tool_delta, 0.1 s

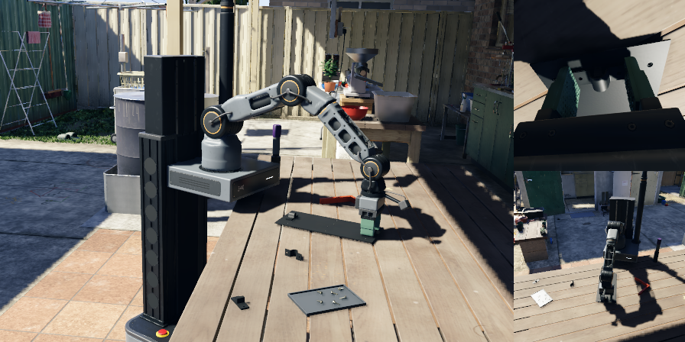R 358 547 1487, 1 100 -1, -46 -1 -89, 54. Base. Camera 571, 1 25 97, 100 -3 0

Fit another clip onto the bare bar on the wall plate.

R500500500501499500515 B500500500
